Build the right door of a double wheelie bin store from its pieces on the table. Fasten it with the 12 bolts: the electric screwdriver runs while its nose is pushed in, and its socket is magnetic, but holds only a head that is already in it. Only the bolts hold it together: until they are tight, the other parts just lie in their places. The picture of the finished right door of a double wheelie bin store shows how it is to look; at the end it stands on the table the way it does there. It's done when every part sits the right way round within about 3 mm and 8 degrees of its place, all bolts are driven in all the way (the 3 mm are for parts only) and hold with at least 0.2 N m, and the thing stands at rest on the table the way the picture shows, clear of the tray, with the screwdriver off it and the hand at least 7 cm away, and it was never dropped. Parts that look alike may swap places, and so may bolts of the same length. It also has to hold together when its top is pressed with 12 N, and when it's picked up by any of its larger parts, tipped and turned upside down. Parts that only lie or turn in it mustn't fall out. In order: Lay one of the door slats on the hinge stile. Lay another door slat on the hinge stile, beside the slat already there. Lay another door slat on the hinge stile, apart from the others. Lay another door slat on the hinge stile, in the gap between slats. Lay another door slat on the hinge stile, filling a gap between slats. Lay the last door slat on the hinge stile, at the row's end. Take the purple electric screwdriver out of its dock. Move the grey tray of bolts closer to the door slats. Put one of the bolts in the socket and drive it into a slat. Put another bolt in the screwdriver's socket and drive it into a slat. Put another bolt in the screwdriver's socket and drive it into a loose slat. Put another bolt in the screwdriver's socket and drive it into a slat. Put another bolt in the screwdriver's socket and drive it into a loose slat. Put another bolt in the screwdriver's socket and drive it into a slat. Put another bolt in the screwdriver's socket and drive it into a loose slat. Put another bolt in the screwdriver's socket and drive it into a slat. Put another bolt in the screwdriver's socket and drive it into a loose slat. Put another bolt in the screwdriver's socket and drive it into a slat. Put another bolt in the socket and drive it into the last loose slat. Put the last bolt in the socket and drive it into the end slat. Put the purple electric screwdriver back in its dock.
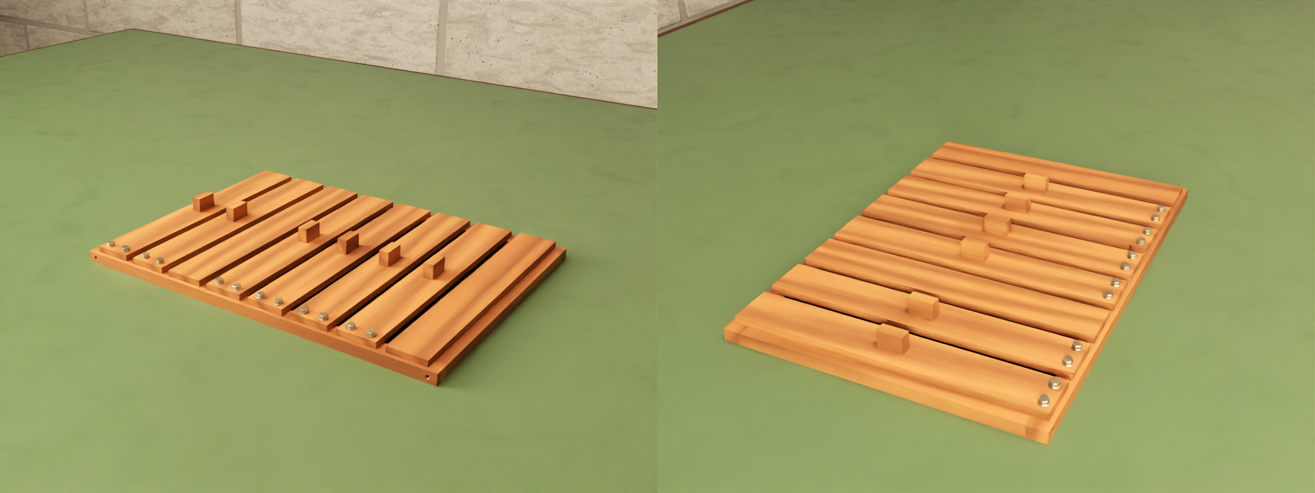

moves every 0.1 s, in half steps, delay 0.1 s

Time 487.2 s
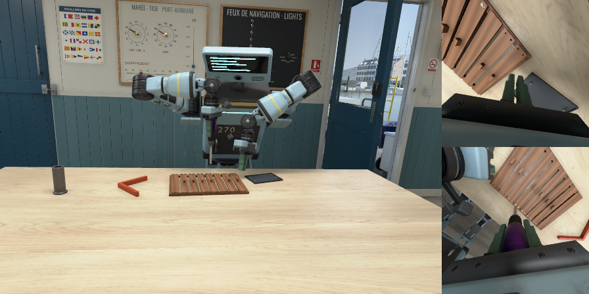C514 R492563553500600500458500409034e415514565 L531601550499596473578518560006e596505567

Re501492502 L548504507491530451500e477520489
L529516508496516470500
L513518504498506487500
hold
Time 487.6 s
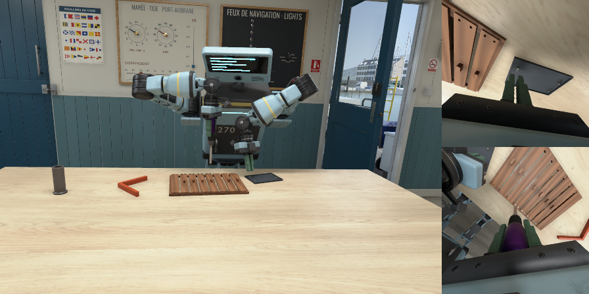C514 R492563553500600500458500409034e415513566 L537602551517593467588501548006e592507566

hold
hold
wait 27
L502510499
L502522495500502500500
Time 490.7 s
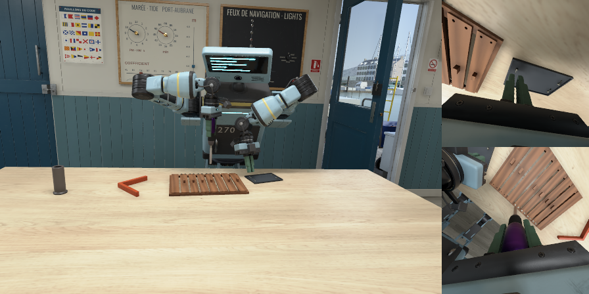C514 R492563553500600500458500409034e415514566 L538603551518593467588500547006e592508566

L503528492
L503522492
L503514496
L502506499
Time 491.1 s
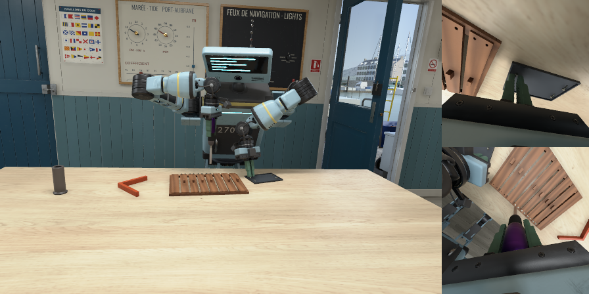C514 R492563553500600500458500409034e415514566 L538608550517593467589500547007e591511564

L502504499500500500497
hold
hold
hold
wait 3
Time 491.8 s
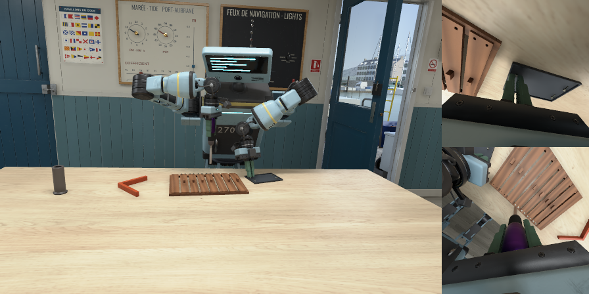C514 R492563553500600500458500409034e415514566 L538608550517593467589501546006e592512564

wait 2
L503504501502500499515
L503504501502500499504
L500498500500500500500
L496490502
L494476505
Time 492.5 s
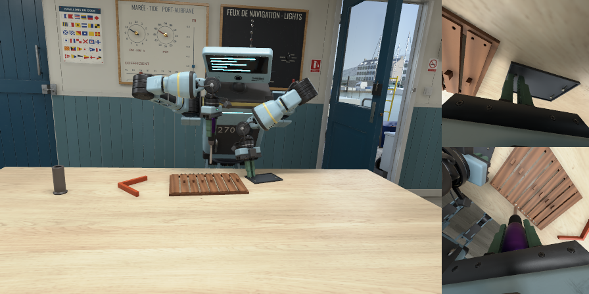C514 R492563554500600500458500409034e415514566 L539608550517593467589500546009e592512564

L494468510
L496474509
L498486505
hold
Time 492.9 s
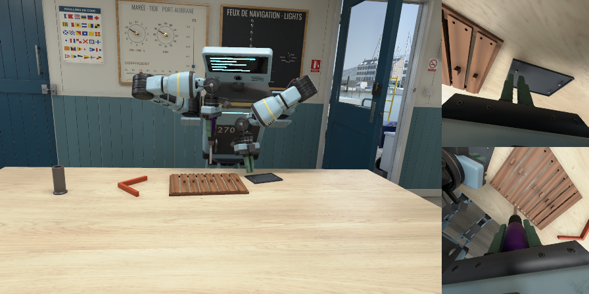C514 R492563553500600500458500409034e415514566 L537603551517593467589500546010e592508565

hold
hold
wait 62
L500498500500512500503
L499494498500534500503
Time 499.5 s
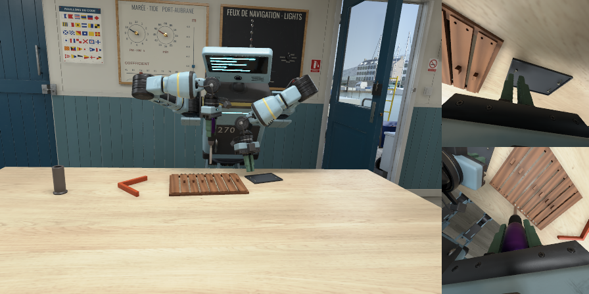C514 R492563553500600500458500409034e415514566 L537603551517593467589500546010e592508565

L500494496500544500495
L500500496500542500500
L501504497500528500500e513496504
hold
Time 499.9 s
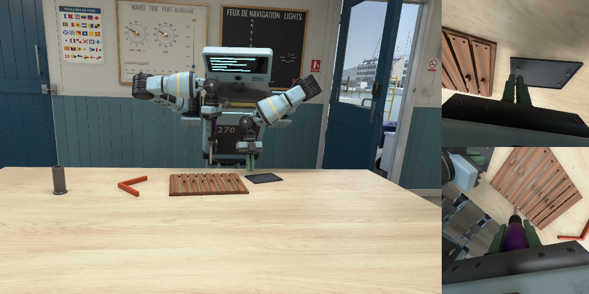C514 R492563553500600500458500409034e415514566 L537602551506593463599500517005e598507567

hold
L500500500500500500500
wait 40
L500500500500504500500
L507500501504518496500
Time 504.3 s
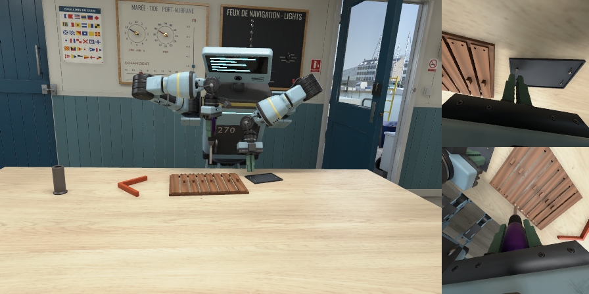C514 R492563553500600500458500409034e415514566 L537602551506593463599500515005e598507567

L514500502511534490500
L521500503517554485500
L527500500521570483500
L528500502521576485500e557518507
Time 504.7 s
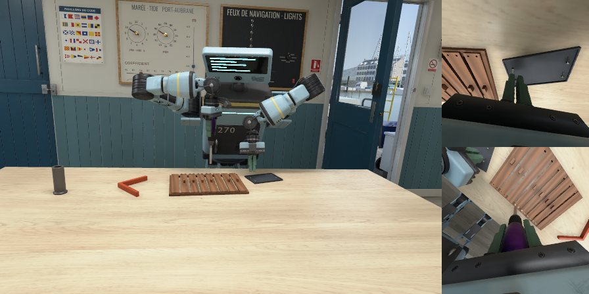C514 R492563553500600500458500409034e415514566 L540602551504595469599493491005e602506568

L529498504521578487500
L529498504520580490500
L529498504519580493500
L529498504521580496500
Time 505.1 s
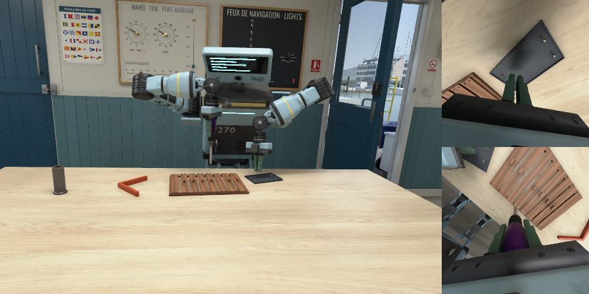C514 R492563553500600500458500409034e415514566 L547602552499599485572490431005e616511570

L528498502520580499500e541518511
L529498504516582501500
L529498504513582504500
L529500504515582508500
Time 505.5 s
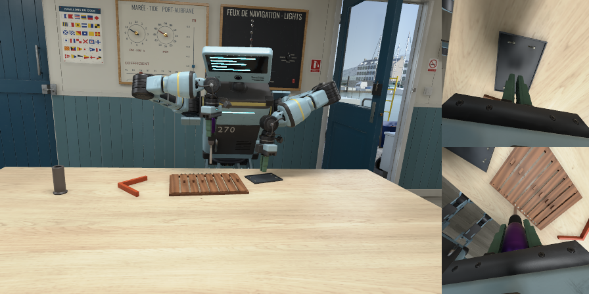C514 R492563553500600500458500409034e415513566 L552602553495600498529500404005e623514572

L530498501514580511500e533528513
L528498502513580513500
L529498504513580516500e528528511
L529496504511578521500
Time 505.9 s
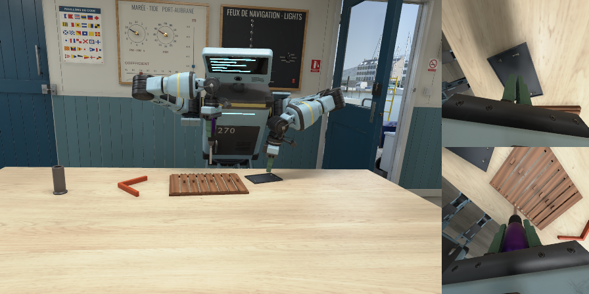C514 R492563553500600500458500409034e415514566 L560601553490598515463510408005e632522575

L529498504510580524500
L530500503511578526500e520530508
L528500502509572527500
L521510501505552520500
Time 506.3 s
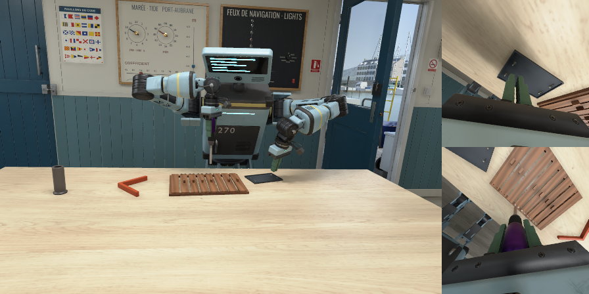C514 R492563553500600500458500409034e415514566 L565601554486595528421507439005e636527577

L514520502503530510500
L505514502500512504500
hold
L500500500
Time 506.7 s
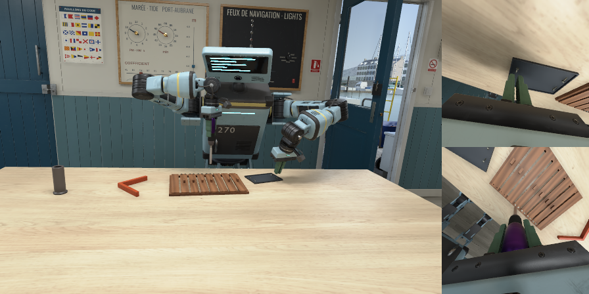C514 R492563553500600500458500409034e415514566 L569603554485593535408500461005e637532578

hold
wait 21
L500502500
L498510501500502500500
L496518504500506500500
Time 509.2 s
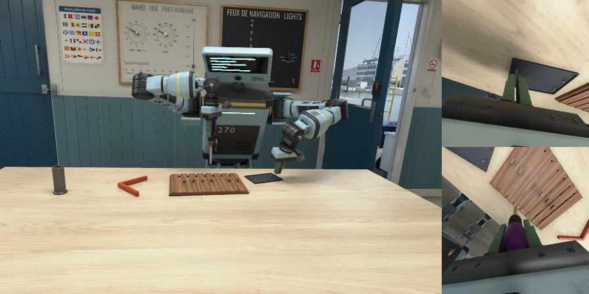C514 R492563553500600500458500409034e415514566 L569604554485593534408500461005e637532578

L495522507500506500500
L495522507
L496518506
L500512504
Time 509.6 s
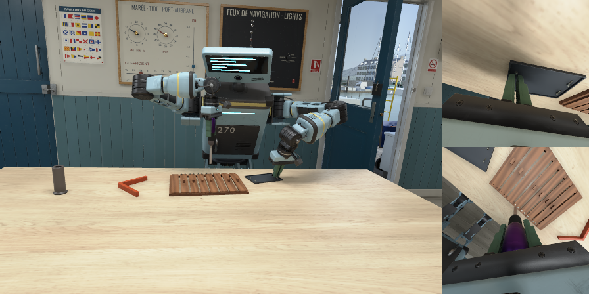C514 R492563553500600500458500409034e415514566 L567609556486593535407500464005e636535577

hold
hold
hold
L501502502500500500495
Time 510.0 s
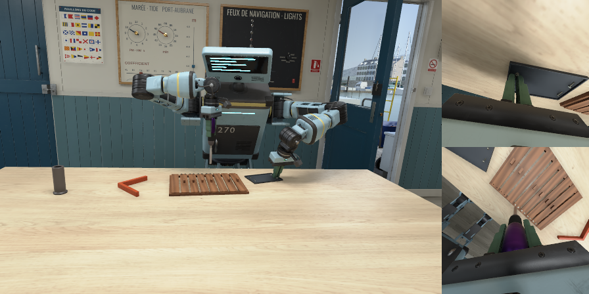C514 R492563553500600500458500409034e415514566 L568609556486593535407500464005e636535577

hold
hold
hold
hold
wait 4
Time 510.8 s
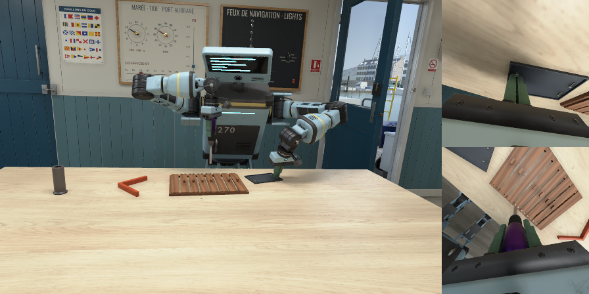C514 R492563553500600500458500409034e415514566 L568609556486593535407500464002e637535577

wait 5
R502498499 L500498500e496492497
R509496500500496500500 L500490496
R517496503500492500500 L500478491500496500500
R526494503500488500500 L497472490503480496500
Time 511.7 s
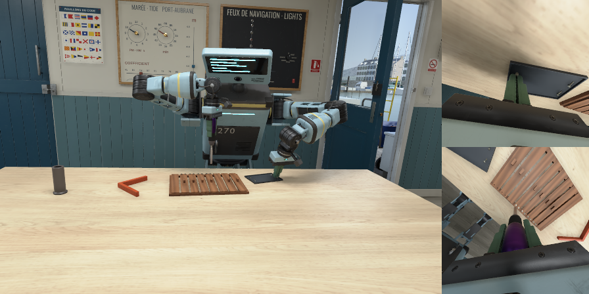C514 R493563553500600500459500409034e416514565 L568608555486593535407500464002e636534577

R530494503500486500500 L496474493506460495500
R532494502500486500500e530486485 L496482496511440490500e510486511
R534494501500484500500 L496488500514426488500
R534496501500484500500 L495490498519420488500e514486515
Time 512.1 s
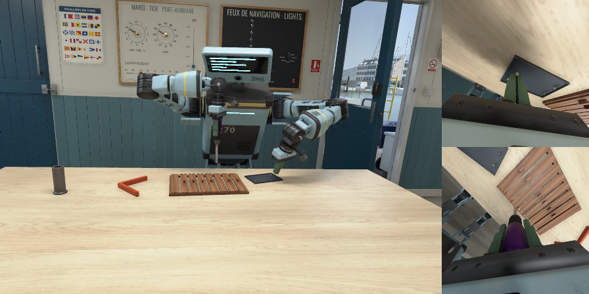C514 R500562554500600500470500404034e423512561 L567602554478592534430509429002e638530579

R532498502500484500500e531498487 L494492501521420489500
R534494501500484500500 L492488497521420489500e514486515
R533498504500486500500e534504487 L493494504526420489500
R536490500497486499500 L492484497526420489500e512482514
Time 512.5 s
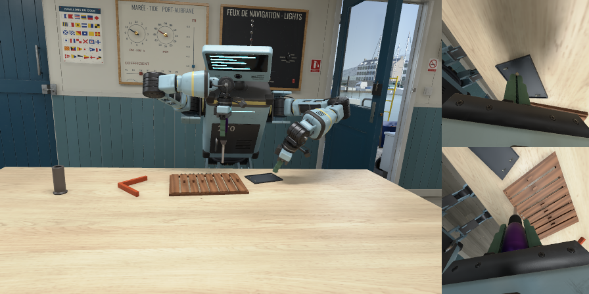C514 R506561554500600500480500402034e429511559 L565600554467589532475524406002e641530581

R532496502500484500500e531504491 L493496504530422489500
R531488500499484498500 L489486496531424491500e508482512
R529498504500486500500e530506492 L488498504537426493500
R531490500500486500500 L487492497537426493500e504484507
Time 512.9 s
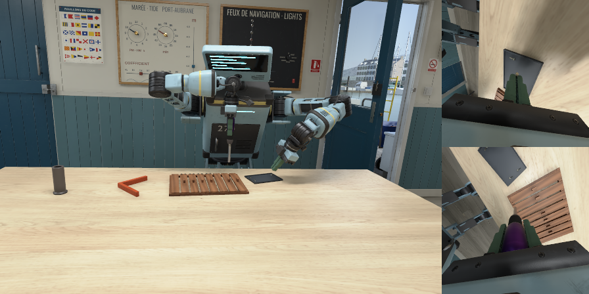C514 R514560554501600499493499400034e437509556 L562598553454584528536547420002e644526584

R530498503501484502500 L488504504541426493500
R534490501499484498500 L485496496541428493500e509502509
R532498502500484500500 L486506503546430493500
R531494500500484500500 L487502500547430495500e514522511
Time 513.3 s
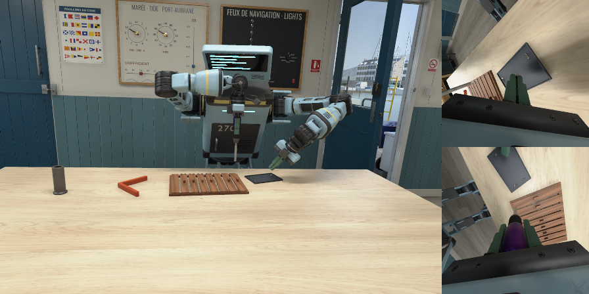C514 R520560555500600500503500400034e442509555 L560599554445579526568561460002e645526585

R534492501499486498500 L487502500547430496500
R533496504500486500500 L486504503550432497500e514526511
R533496504500484500500e533492499 L486502498552436496500
R530496503500484500500 L487502500555438497500e511526508
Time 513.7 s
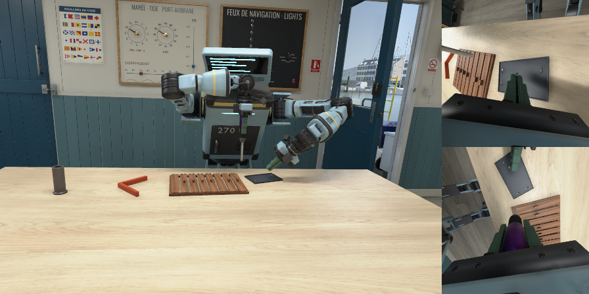C514 R528559555500600500516500401034e451511553 L556599553433571523574561529002e648531588

R532490502499486498500e530490498 L487498497555438499500e513530513
R532498502500486500500 L489506501558440500500e513534513
R534492501500484500500 L487500496558442500500e510526511
R532500502500484500500 L487506502563442500500e510530511
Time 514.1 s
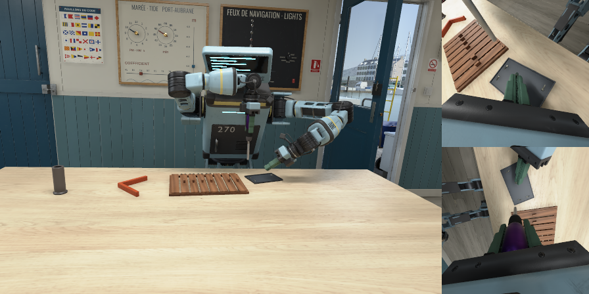C514 R534558556500600500525500403034e456509553 L554599553425564519554541574002e650535589

R532494502500486500500 L487500502564444502500e511528513
R529500504500488500500 L485496501564446502500e508528512
R523512502500490500500 L483502502562452503500e506536513
R515516499 L472502503544466503500e498530501
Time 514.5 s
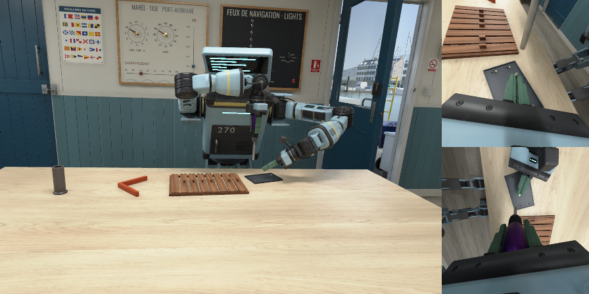C514 R541559556500600500536500407034e464510553 L551600553417554515513494599002e652544592

R506518499 L460506504528480502500
R500516500 L456504506512490501500
R498508501 L464500504
L482502504500500500500
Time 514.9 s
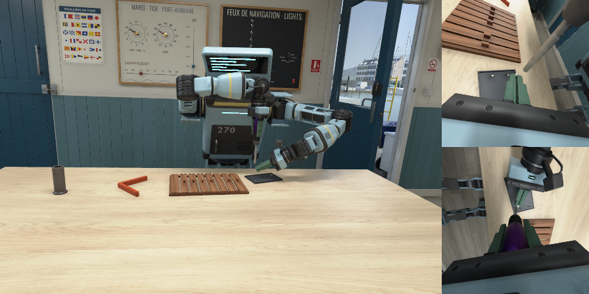C514 R542562556500600500536500407034e465512552 L542601554415551513504481598002e649546589

R500500500
L500500500
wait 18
R499500498
R497500495
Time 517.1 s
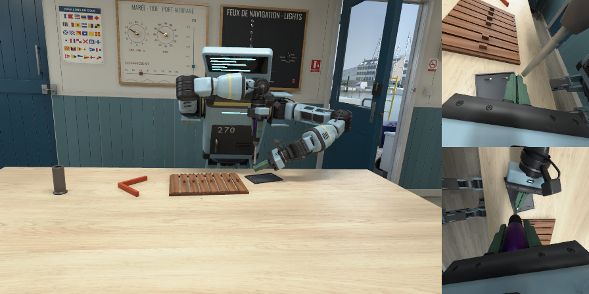C514 R542562556500600500536500407034e465513552 L542601554415551513504481598002e649546588

R495504494
R495508494
R497510495
R499508498
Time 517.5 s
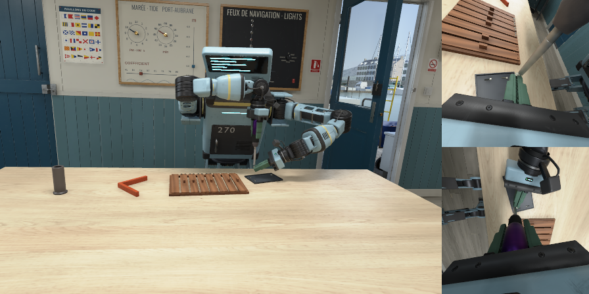C514 R541564555500600500536500407034e464513552 L542601554415551513504481598002e649546588

R499504498 L500498500
R496502497 L500498500
R498502496
R503502496
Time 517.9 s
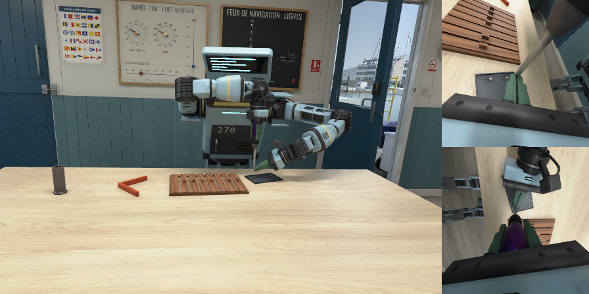C514 R541565554500600500536500407034e464514552 L542601554415551513504481598002e648546588

L502498499494500501500
R500500500 L501498497485500501500
L499498498477500503500
R499500503 L499498498474500502500
